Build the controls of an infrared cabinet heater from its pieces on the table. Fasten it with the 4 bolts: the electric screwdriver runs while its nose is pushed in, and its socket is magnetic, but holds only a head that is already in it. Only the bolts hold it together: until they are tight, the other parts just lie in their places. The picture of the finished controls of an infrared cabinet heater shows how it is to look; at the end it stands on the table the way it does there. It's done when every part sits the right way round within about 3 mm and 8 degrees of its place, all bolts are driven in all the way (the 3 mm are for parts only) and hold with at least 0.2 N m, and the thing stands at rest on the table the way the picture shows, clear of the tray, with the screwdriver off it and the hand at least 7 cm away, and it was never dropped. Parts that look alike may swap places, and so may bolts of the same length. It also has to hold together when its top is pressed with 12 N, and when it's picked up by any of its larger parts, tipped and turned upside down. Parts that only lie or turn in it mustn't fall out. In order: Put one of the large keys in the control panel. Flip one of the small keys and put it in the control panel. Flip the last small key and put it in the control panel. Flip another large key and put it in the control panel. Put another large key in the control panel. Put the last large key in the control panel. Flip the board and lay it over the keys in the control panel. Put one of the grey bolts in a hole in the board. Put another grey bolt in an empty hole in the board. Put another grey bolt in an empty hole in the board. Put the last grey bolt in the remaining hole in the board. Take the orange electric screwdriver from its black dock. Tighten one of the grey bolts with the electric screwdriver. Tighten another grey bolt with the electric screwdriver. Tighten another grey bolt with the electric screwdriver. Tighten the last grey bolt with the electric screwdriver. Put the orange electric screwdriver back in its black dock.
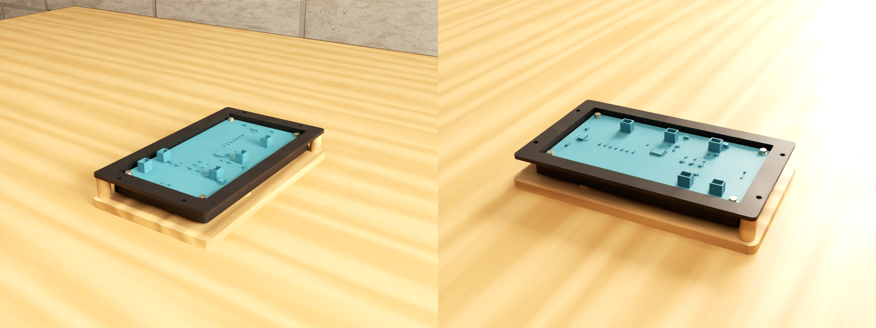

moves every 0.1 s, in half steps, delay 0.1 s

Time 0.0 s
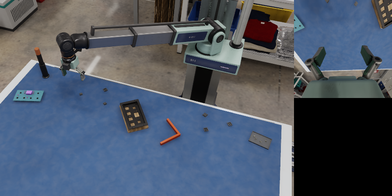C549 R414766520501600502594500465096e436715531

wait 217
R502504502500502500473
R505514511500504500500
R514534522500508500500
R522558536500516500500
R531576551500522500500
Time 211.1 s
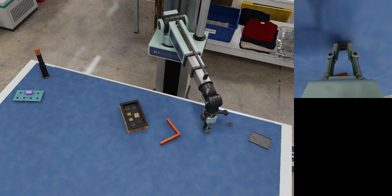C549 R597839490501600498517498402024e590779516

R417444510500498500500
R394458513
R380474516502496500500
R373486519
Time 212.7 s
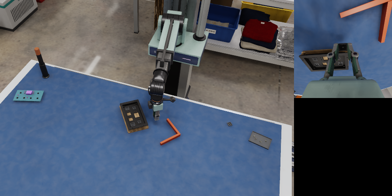C549 R521827502501600500524499403024e527769528

R377510522
R381510520502498502500
R392512519
R410514515502496502500
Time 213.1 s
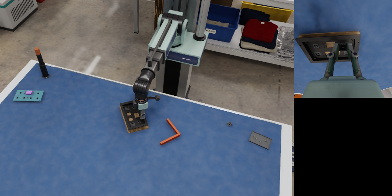C549 R501829506501600500525500403024e510770530

R435514509
R459510504500498500500
hold
R492502501
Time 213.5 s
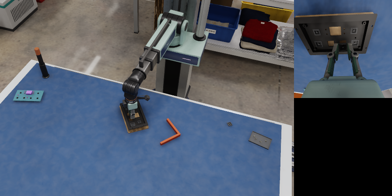C549 R489831508501600501527501404024e499772531

hold
hold
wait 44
R500504498
R500508498502500502500
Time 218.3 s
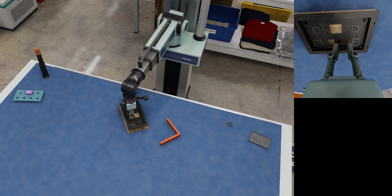C549 R487831508501600501527500404024e498772531

R500512496
R500514498
R500516498
R500516500
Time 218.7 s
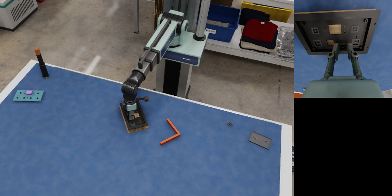C549 R487833508500600501527501404024e499774530

R500516500
R500516500
R500516500
R500516500
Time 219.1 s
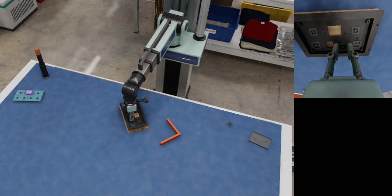C549 R487836508500600502527501404024e499776530

R500512500
R500508500
R500506500
hold
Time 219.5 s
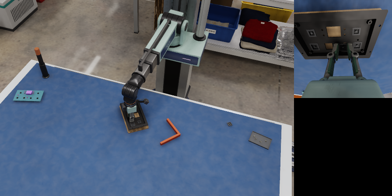C549 R487838508500600502527501404024e499778530

R500504500
hold
R500502500
hold
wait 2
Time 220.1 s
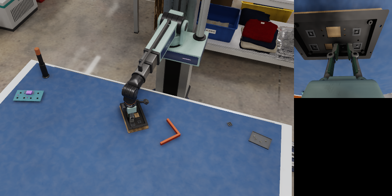C549 R487838508500600501527501404024e499778530

hold
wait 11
R500500500
R500500500500500500514
R500500500500500500507
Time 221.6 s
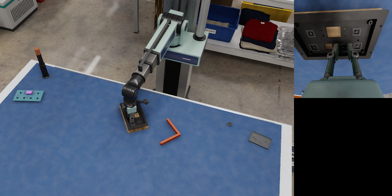C549 R487838508500600501527501404024e499778530

hold
hold
hold
hold
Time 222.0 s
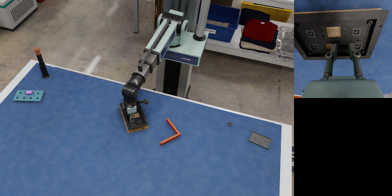C549 R487838508500600501527501404032e499778530

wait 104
R500488500
R504474500
R520454498
R543444496
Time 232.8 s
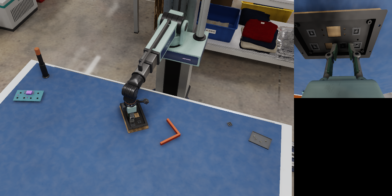C549 R487837508500600501527501404031e499777530

R577448494
R607464491500500500518
R626480489
R632490489
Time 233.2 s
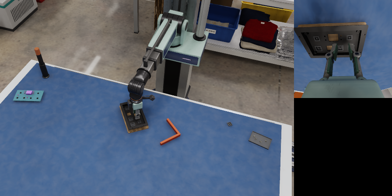C549 R495829507500600501527501404031e508770530

R634494491
R635494496
R635496496
R633496493
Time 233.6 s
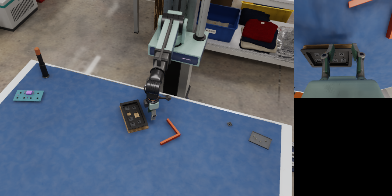C549 R520827505499600502527502404049e527769529

R630498491
R628502491
R627504493
R629506495
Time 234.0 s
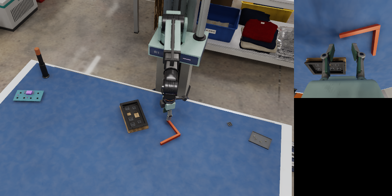C549 R540826504499600502527502404049e545768529

R631506497498500498500
R631504497
R629502497
R629500497
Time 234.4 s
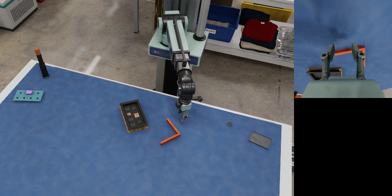C549 R564827503499600501527501404049e563769528

R631498495
R631498493500500496500
R633498493
R633500493
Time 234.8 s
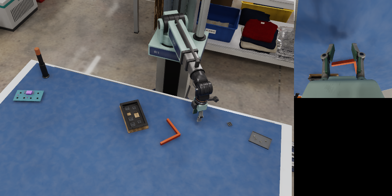C549 R583827502499600501527501404049e581769527

R631506493
R627512493
R625520495
R625528497
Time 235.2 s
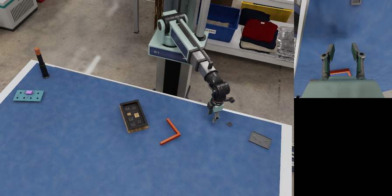C549 R608828500500600501527501404049e599770524

R615534496
R599536494
R573532493
R549526497
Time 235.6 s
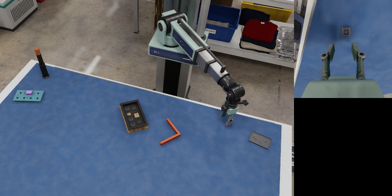C549 R627833499500600501527501404049e616774522

R524516498
hold
hold
hold
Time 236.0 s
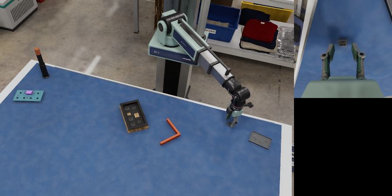C549 R634836499500600501527501404049e621777521

R500500500
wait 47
R500500500500500500484
R500506500
R502516502502502498500
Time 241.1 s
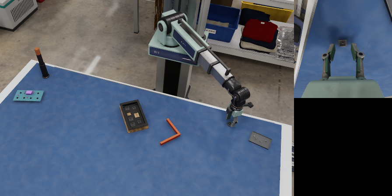C549 R634836499501600501527501404046e621777521

R502524502
R502526502
R500520500
R500514500
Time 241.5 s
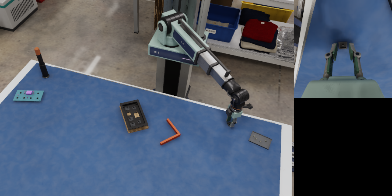C549 R634840499501600502526501403033e621780520

R500508500
R500504500500500500483
hold
hold
